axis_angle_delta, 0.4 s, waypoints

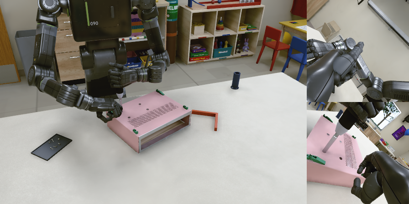R 451 -44 135, 7 34 -94, -2 94 34, 3, tips 17 34 106, 18 60 108, 7 44 74, -10 40 66, -21 39 60. L 308 -42 293, -53 -84 7, -84 52 -12, 0, tips 66 -95 80, 22 -43 78, 5 -36 72, -11 -34 70, -29 -48 78. Base. Camera 1390 -193 792, -81 27 -52, 32 95 0

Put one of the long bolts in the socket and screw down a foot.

right position: -4.2 -12.8 -4.3; rotation: -0.92 0.21 0.33 14.3; gripper: 0.4; thumb: 0.0 0.0 0.0; index: 0.0 0.0 -0.1; middle: 0.0 -0.1 0.0; ring: 0.0 0.0 0.0; little: 0.0 0.0 0.0
left position: 0.1 -0.1 3.5; rotation: -0.66 0.75 -0.04 0.6; thumb: -0.2 -0.1 0.0; index: 0.0 -0.1 -0.3; middle: 0.0 -0.2 -0.4; ring: 0.1 -0.1 -0.3; little: -0.1 0.0 -0.1
base: 0.0 0.0 0.0
